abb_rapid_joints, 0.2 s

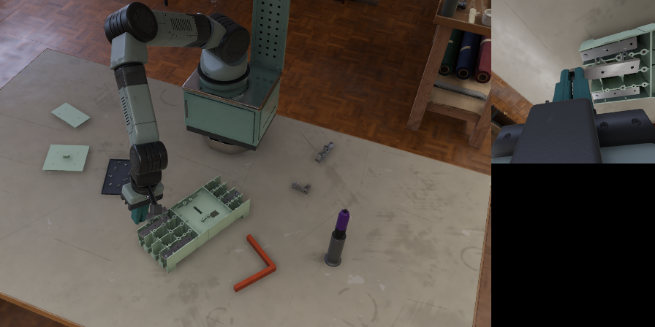R joints 27 57 45 96 115 -53 -9, 538 -43 147, 9 -18 -98, -84 51 -17, 7. Camera 1345 531 1347, -66 -23 -72, -37 93 4
MoveAbsJ [27.0,57.2,45.3,95.7,115.2,-53.4,-8.9], vmax, fine, tool0;
g_MoveTo 6.8;

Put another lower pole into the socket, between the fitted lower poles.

MoveAbsJ [28.8,62.1,49.6,92.6,118.9,-53.1,-19.2], vmax, fine, tool0;
g_MoveTo 0.1;
